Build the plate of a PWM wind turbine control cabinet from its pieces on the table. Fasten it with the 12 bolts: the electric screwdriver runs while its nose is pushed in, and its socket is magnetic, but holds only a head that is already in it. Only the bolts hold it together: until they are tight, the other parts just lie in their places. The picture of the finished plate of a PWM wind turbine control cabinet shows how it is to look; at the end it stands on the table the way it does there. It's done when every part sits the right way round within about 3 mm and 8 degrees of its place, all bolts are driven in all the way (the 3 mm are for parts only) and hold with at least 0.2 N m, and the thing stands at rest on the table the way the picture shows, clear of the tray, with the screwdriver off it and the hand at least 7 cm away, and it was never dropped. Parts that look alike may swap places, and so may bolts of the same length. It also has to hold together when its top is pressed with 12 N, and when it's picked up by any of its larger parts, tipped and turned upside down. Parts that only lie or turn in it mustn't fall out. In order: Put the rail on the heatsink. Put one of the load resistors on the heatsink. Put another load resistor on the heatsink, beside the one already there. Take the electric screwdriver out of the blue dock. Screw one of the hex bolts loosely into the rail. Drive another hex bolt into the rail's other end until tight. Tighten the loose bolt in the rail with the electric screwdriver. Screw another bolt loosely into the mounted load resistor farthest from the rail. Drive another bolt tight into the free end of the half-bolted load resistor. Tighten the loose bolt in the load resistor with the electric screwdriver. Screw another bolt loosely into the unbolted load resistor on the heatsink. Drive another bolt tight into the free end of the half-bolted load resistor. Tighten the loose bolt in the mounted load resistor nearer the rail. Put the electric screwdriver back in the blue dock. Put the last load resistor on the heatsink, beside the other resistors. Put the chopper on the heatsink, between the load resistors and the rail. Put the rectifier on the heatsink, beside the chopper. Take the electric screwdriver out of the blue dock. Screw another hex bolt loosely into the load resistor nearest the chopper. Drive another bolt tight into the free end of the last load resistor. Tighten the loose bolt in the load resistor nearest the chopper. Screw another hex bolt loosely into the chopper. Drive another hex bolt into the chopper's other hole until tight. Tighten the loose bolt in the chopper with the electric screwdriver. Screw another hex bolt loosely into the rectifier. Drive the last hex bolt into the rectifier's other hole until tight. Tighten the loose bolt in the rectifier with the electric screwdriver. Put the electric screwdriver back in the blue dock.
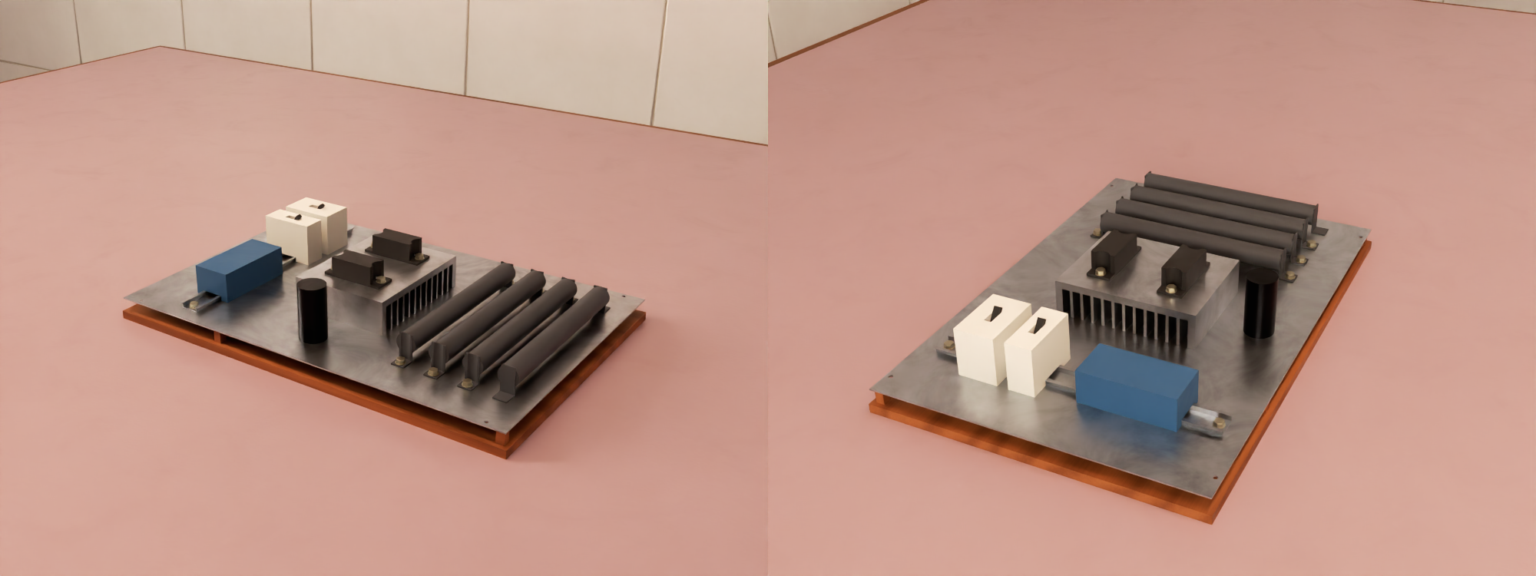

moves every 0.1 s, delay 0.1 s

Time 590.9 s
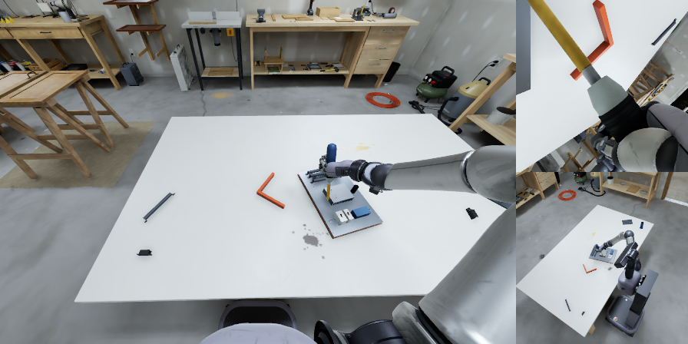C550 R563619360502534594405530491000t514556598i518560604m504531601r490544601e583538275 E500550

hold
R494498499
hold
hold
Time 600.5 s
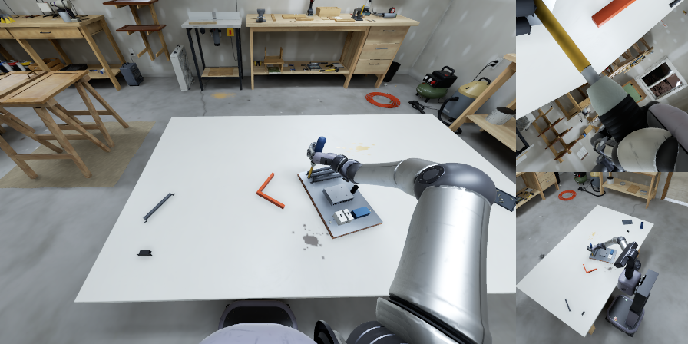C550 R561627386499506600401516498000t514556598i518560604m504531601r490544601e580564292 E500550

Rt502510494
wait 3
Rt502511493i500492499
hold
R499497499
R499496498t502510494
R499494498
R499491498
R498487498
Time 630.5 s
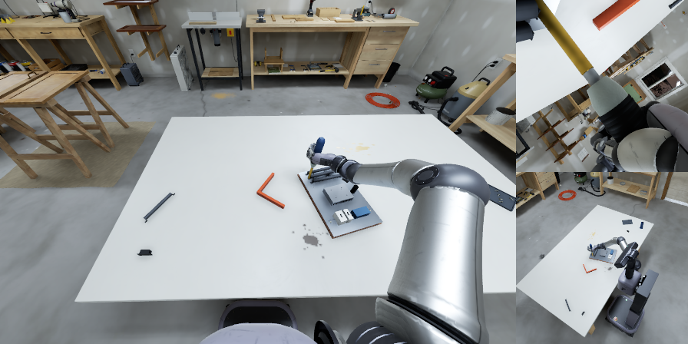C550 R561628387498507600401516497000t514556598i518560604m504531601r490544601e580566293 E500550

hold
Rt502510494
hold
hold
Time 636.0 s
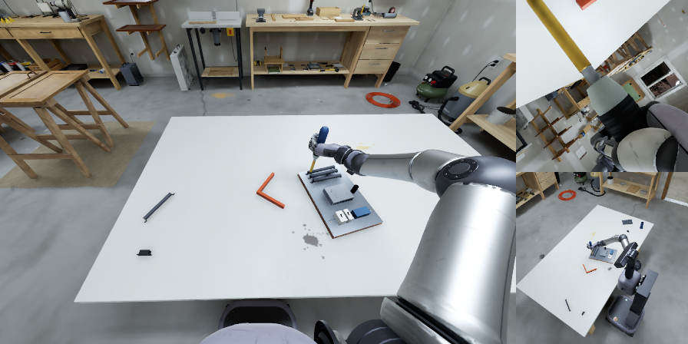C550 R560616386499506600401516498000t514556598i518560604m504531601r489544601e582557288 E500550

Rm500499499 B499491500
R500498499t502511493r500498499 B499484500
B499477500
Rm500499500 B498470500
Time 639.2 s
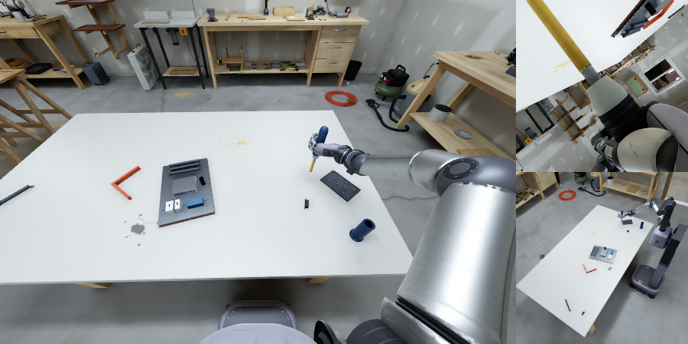C550 R560615386498506600401516497000t514556598i517560604m504531602r489545601e581557288 E500550

Rm500497498
hold
hold
Rm500498499r500501501
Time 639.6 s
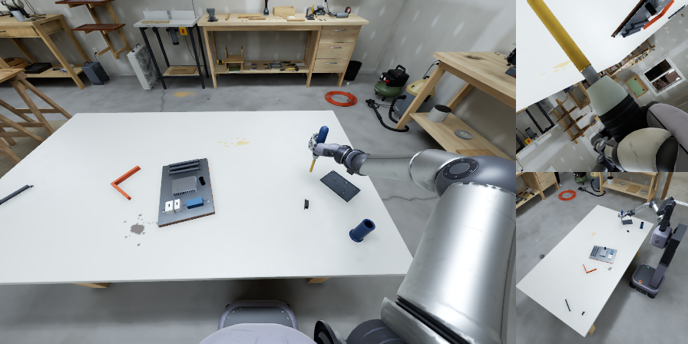C550 R560615386498506600401516497000t514556598i517560604m504531601r489543600e582557288 E500550

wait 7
Rt501511493
hold
R499499498
R500499497499500500500t501510494
R506502491496502499500
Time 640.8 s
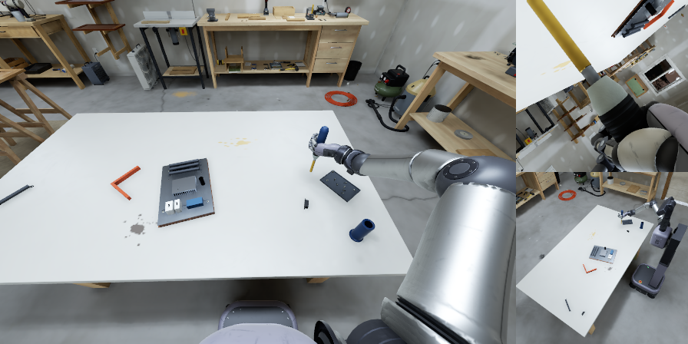C550 R560616386498506600401516498000t514556598i517560604m504531601r489545601e582557288 E500550

R513505485493504497500
R523509475489506495500
R531513466485508493500
R537515460482510492500i500492499
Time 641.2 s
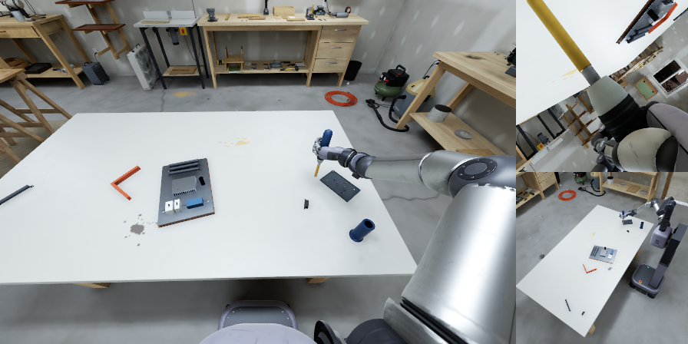C550 R565618381503514599402519500000t514556598i517560604m504531601r489545601e584554285 E500550

R541516457480511492500
R542517457479511492500
R542518458479511491500
R537517463481510492500
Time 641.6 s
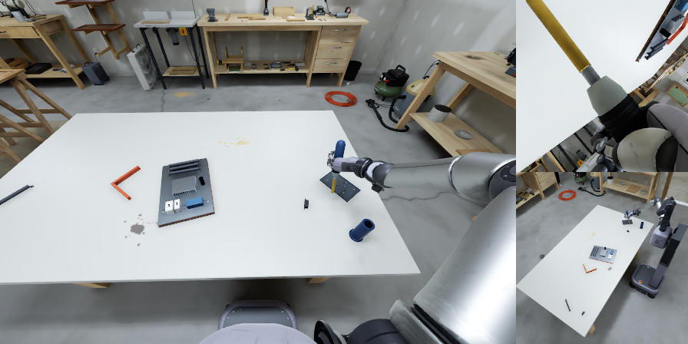C550 R578624368516533593404529506000t514556598i518560605m504531601r489545601e586546279 E500550

R531514469485509493500
R521509477489506496500
R512504486493504497500
R505501493
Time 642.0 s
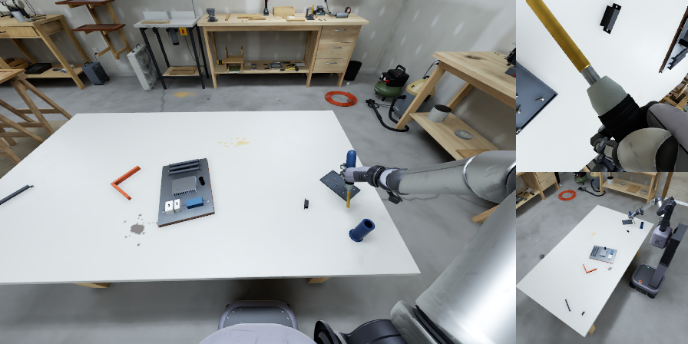C550 R588629358526546585407536509000t514556598i518560605m504531601r489545601e584541276 E500550

Rm500499499
R500499498
hold
hold
hold
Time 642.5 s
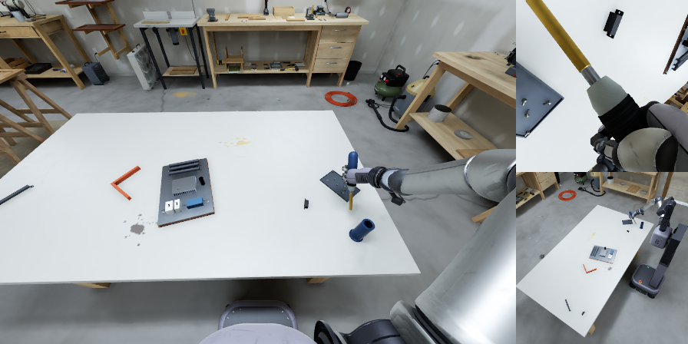C550 R589630357528547584408538510000t514556598i518560605m504531601r489545601e583540276 E500550

Rm500499500
hold
hold
hold
Rm500498499
Ri499492498
hold
hold
Rr501499499
hold
hold
Rr500498499
hold
Rr500499500
Rt502511493
hold
Rr500501500
Rt501510494
hold
Rr500499500
Rr500499500
Rt502511493
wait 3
R500499500502501501500t501510494m500498498
R502499501504503501500e514508492
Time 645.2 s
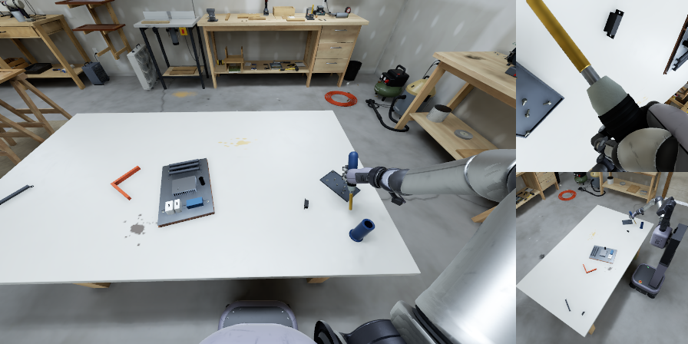C550 R589630357528547584408538510000t514556598i517560604m504531602r490543600e583540276 E500550

R505499504508505501500
R508498508511508501500m500499500
R511499510514510502500t502511493
R513499512517511502500
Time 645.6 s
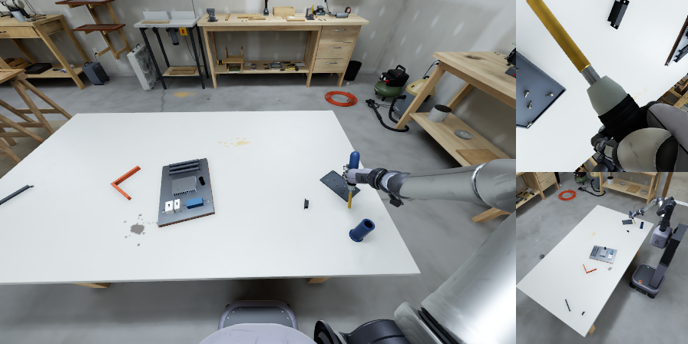C550 R591630359532541585408536517000t514556598i517560604m504531601r490543600e589544273 E500550

R515499513518513502500m500498499
R516498513519513502500
R516498513519513502500t501510494
R515499513518513501500
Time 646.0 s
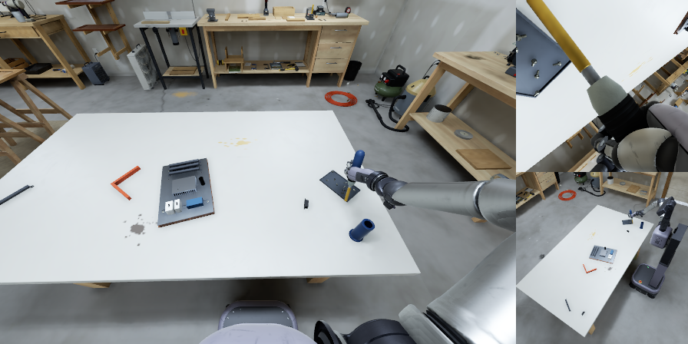C550 R596629363542526587411528535000t514556598i517560604m504531601r490543600e595552271 E500550

R514499512517512501500
R511499510514510501500
R508499506510507501500t502511493r500501500
R504498503
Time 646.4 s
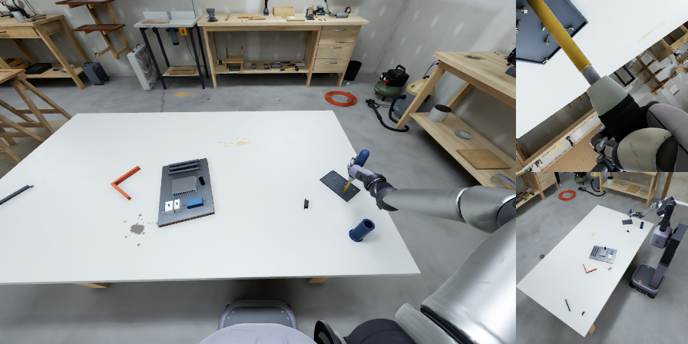C550 R601629367553510584416519551000t514556598i517560604m504531601r490543600e596559273 E500550

R502498501503502500500
hold
hold
hold
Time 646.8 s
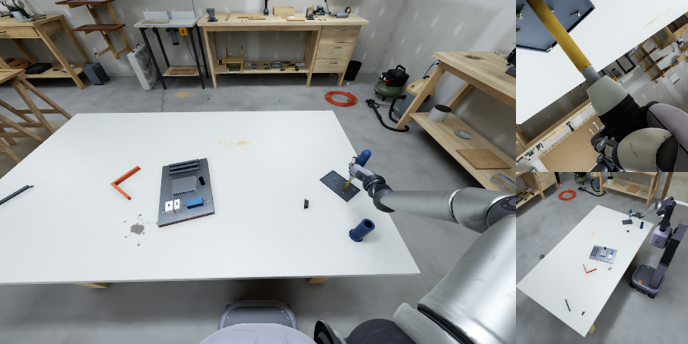C550 R603629368556505583418516555000t514556598i517560604m504531601r490544600e596561275 E500550

hold
Rt501510494
hold
hold
hold
Rt502511493
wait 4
R498500499
R498501498t501510494
R498502498m500497498
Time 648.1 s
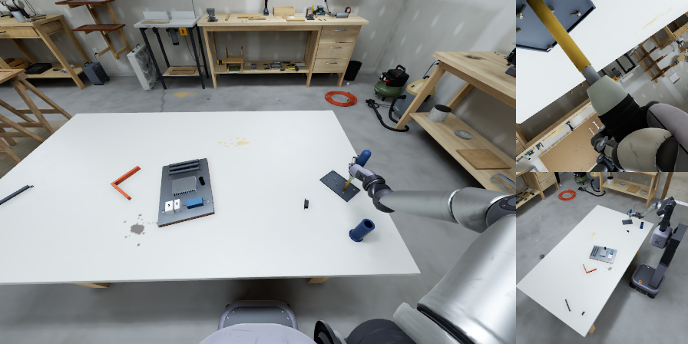C550 R602629368556505583418516555000t514556598i517560604m504531601r490544600e596561275 E500550

R499502499
Rt502511493
R499500500m500498499
R500500500
R502500501
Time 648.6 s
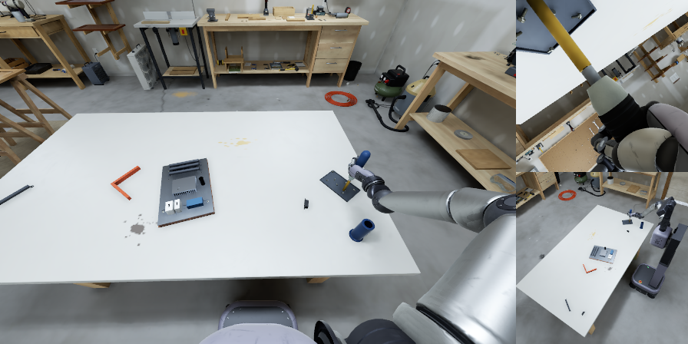C550 R602630368556505583418516555000t514556598i517560604m504531601r490544600e596562275 E500550

R506500503
R511500505
R516500506i500491498
R518500507500500500500
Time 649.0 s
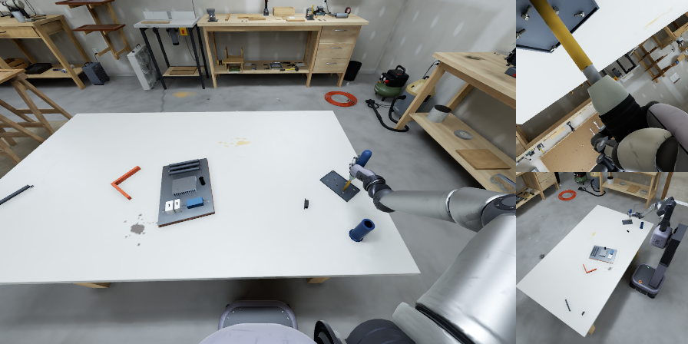C550 R604630369556506583418516555000t514556598i517560604m504531601r490544600e596562276 E500550

R519500508
R519500509t501510494
R518500508
R516500505
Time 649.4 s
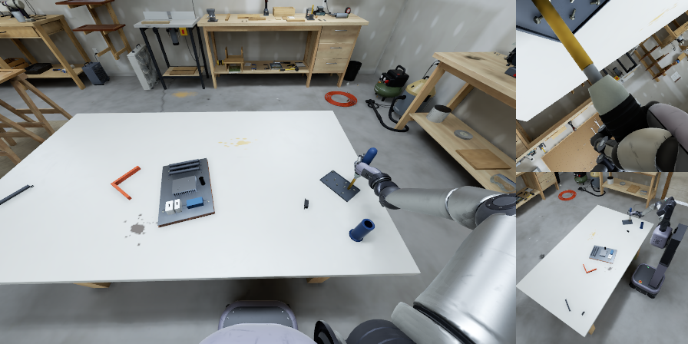C550 R610630372556507583418515555000t514556598i518560604m504531601r490545600e596564277 E500550

R514499501e503507498
R513499498t502511493
R511499495r500500501
R509499494
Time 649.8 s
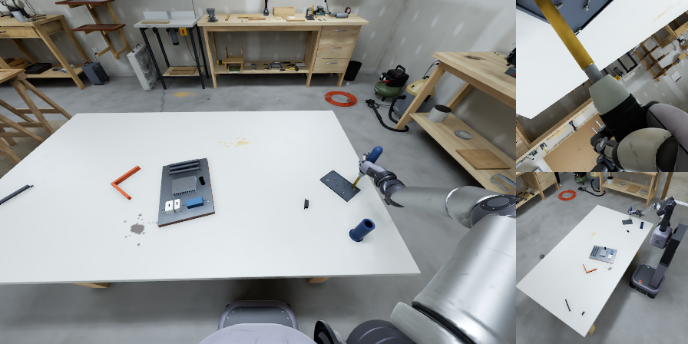C550 R615630373556507583418515555000t514556598i518560604m504531601r490545600e596565277 E500550

R506499494
R505499493
R504500494
R503500495r500501500
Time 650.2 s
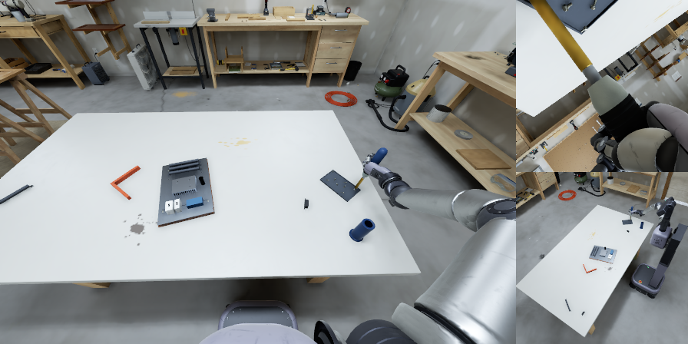C550 R618630371556507583418515555000t514556598i518560604m504531601r490545601e597565275 E500550

R502500497
Rt500510494m500499499r500500499
Rr500498499
hold
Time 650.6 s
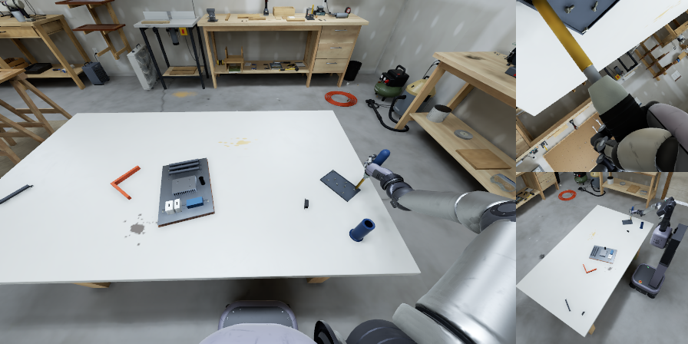C550 R619630370556507583418515555000t514556598i518560604m504531601r490545600e598565275 E500550

Rt501511493m500499500
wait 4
Rt501510494
R500499500
R500498500m500498499
R499495501500500499500i499492499
R498492501t501511493
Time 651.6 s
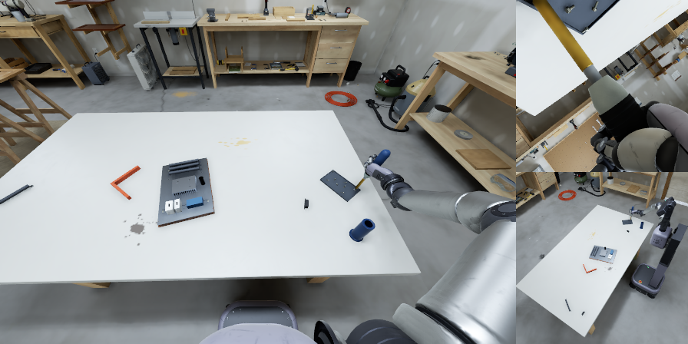C550 R619630370556507583418515555000t514556598i518560604m504531601r490543600e598565274 E500550

R496490502
R495489501
R495491500
R496494499i500491498
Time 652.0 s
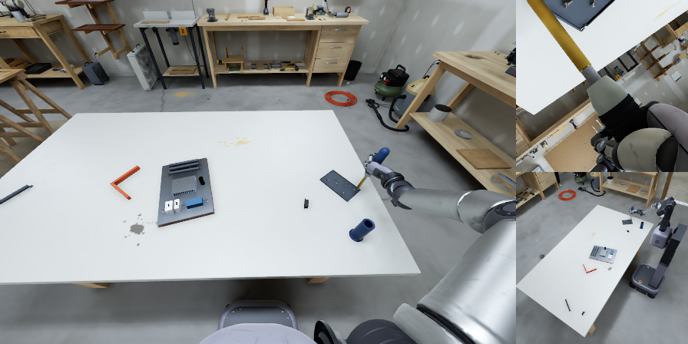C550 R618628370556506583418516555000t514556598i517560605m504531602r490543600e597564274 E500550

R494496498500498500500t501510494
R490495496500497501500
R484493494500494501500
R478491492500492501500
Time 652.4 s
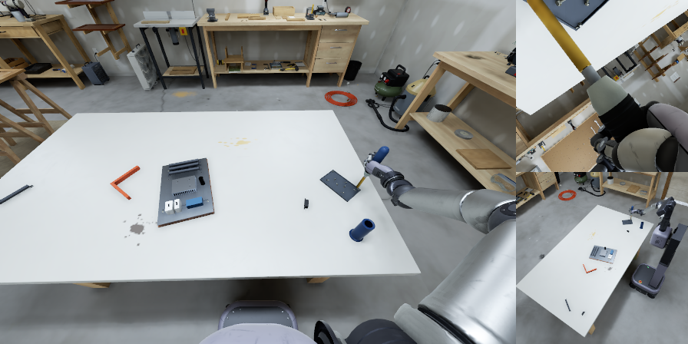C550 R616627370555506583417515554000t514556598i517560604m504531602r490543600e598563273 E500550

R474491491500491500500
R471491491500490500500i499492498
R471491491500490500500t502511493
R471491491500490500500e502491493
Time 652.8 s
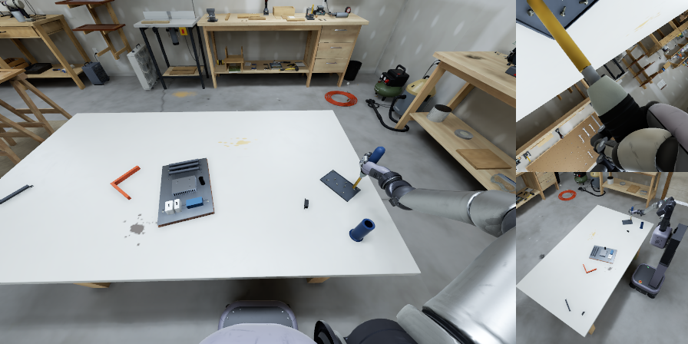C550 R609625368547506588413515546000t514556598i517560604m504531601r490543600e598560271 E500550

R471491491500490500500
R471490492500490500500
R471490492500489500500t501510494
R471491493499489500500
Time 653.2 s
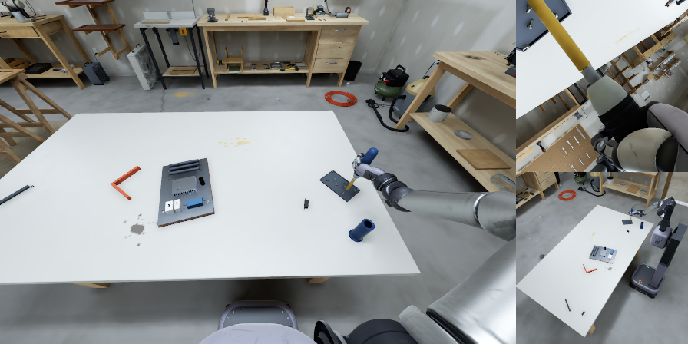C550 R600623365537506593408515536000t514556598i517560604m504531602r490543600e599557269 E500550

R471491492499489500500
R471490492500490500500
R471490491500490500500
R470490491500490500500t502511493e498492496
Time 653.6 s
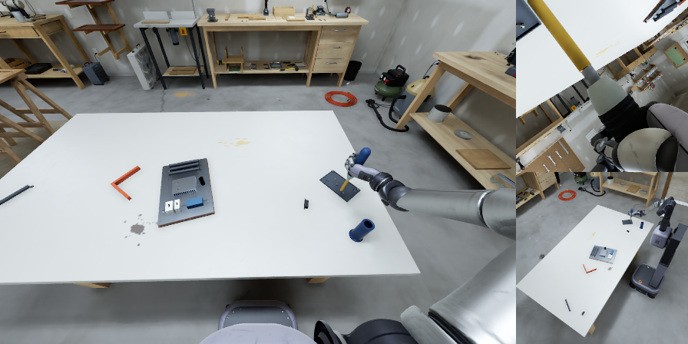C550 R591620363526506596404515525000t514556598i517560604m504531601r490543600e598554268 E500550

R469491491499489500500
R470491491500490501500
R470491491500490501500t502510494
R470490491500490500500
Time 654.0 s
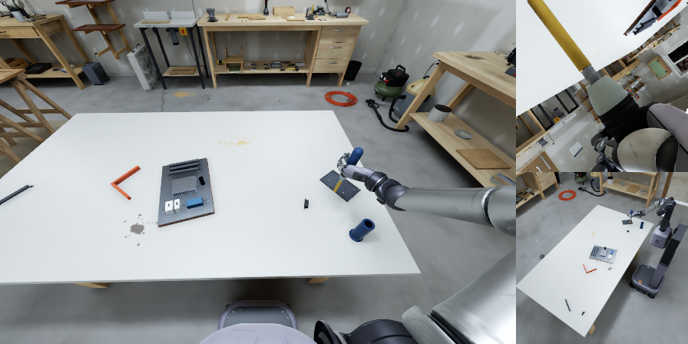C550 R581617361515506599402515514000t514556598i517560604m504531602r490543600e597551268 E500550

R470490491500489500500
R470490492500489500500
R471491492499489500500
R471492492499490500500
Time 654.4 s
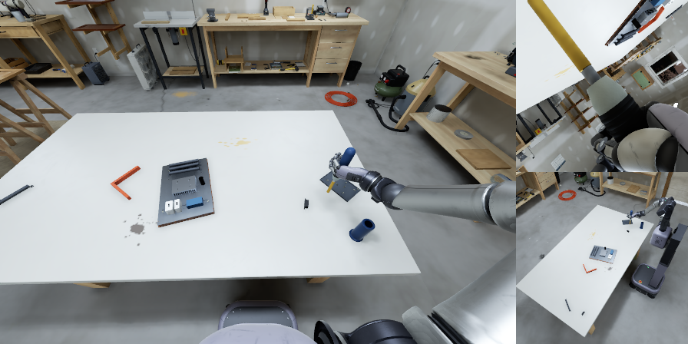C550 R572615358504505600401515503000t514556598i517560604m504531601r490543600e595548268 E500550

R471491492500490500500
R471491492500490500500
R471490492500489500500
R472490492500489500500
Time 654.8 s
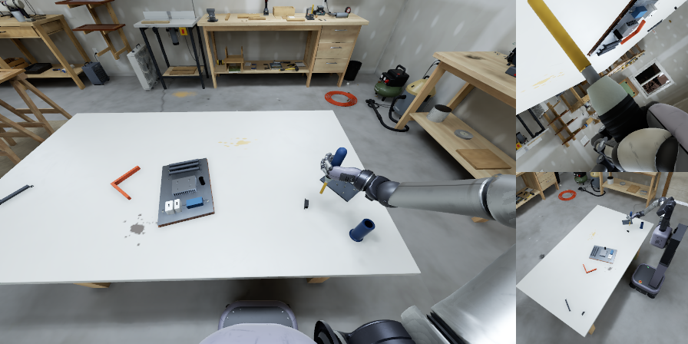C550 R563612356493506600401515492000t514556598i517560604m504531601r490543600e593545269 E500550

R471490492500489500500e494493502
R471490492499490500500
R471491492499490500500
R470491492499490500500
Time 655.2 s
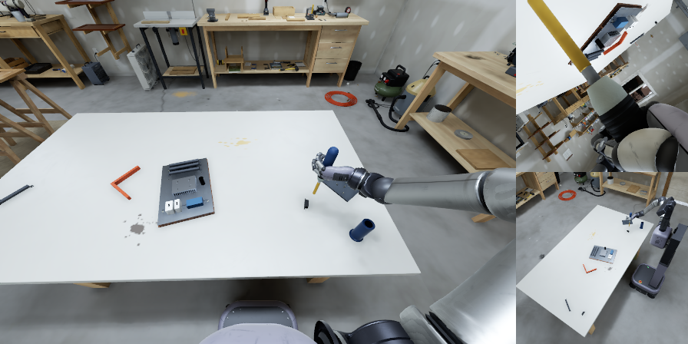C550 R553609354481505598403515481000t514556598i517560604m504531601r490543600e591543270 E500550

R470492492500489500500
R471492493500489500500
R472492493500489500500
R471491493500490500500
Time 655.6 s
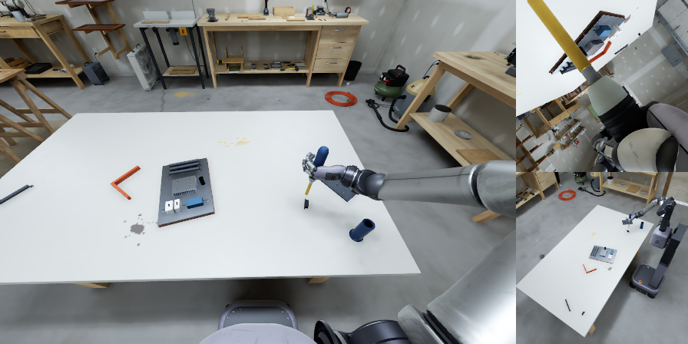C550 R544607352470506595406515470000t514556598i517560604m504531601r490543600e588541271 E500550

R471491492499490500500
R471491491499490500500
R471491492499490500500
R472491493500490500500
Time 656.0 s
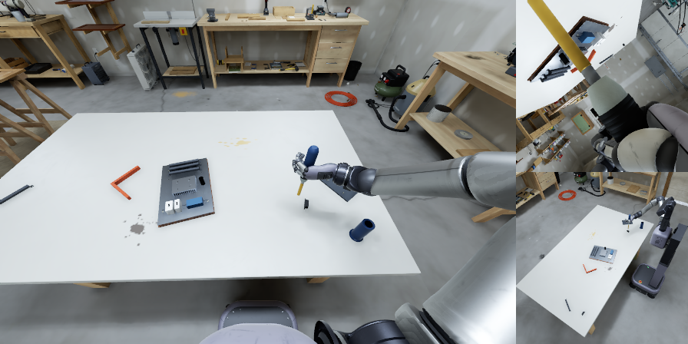C550 R535605349460506591410515459000t514556598i517560604m504531601r490543600e585539273 E500550

R475492494500491500500
R480494495500493499500
R486495496500495499500
hold
